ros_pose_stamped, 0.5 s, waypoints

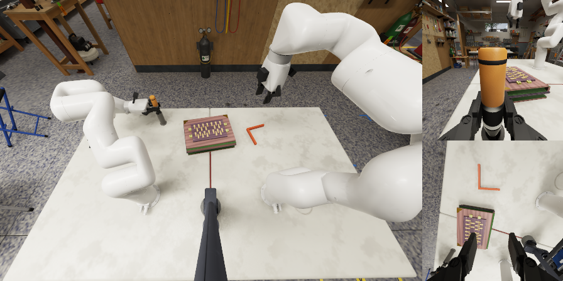R 390 -231 391, 0 1 -100, -94 -35 0, 52. L 561 340 158, 0 -100 1, -100 0 0, 31. Camera -91 -1 794, 53 -1 -85, -1 -100 0
right_pose: {position: {x: 0.3902, y: -0.2308, z: 0.3913}, orientation: {x: -0.820, y: 0.572, z: 0.005, w: 0.005}}
right_gripper: {position: 0.0522}
left_pose: {position: {x: 0.5607, y: 0.3401, z: 0.1579}, orientation: {x: 0.500, y: -0.498, z: 0.500, w: 0.503}}
left_gripper: {position: 0.0305}

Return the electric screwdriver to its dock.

right_pose: {position: {x: 0.3902, y: -0.2309, z: 0.3914}, orientation: {x: -0.820, y: 0.572, z: 0.006, w: 0.005}}
left_pose: {position: {x: 0.5606, y: 0.3400, z: 0.1481}, orientation: {x: 0.500, y: -0.497, z: 0.500, w: 0.503}}
left_gripper: {position: 0.0000}
